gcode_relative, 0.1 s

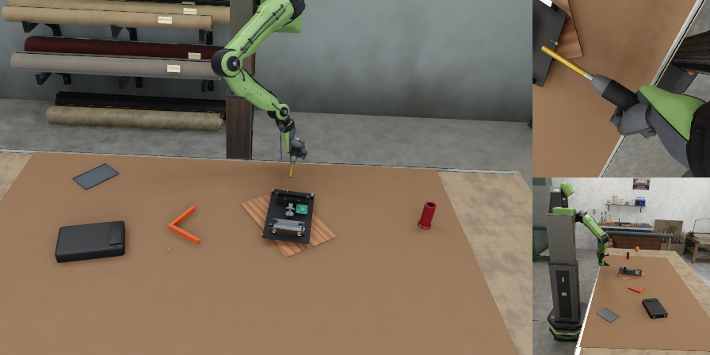R 192 -365 844, 91 -13 -39, -37 16 -92, 0, tips 35 64 103, 20 38 68, 6 37 67, -10 34 61. Base. Camera 37 -2014 1953, -1 80 -60, 100 4 4

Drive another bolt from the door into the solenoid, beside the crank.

G91 G1 X-0.5 Y3.5 Z-9.1 A-0.3 B-1.5 C0.0 S0.0
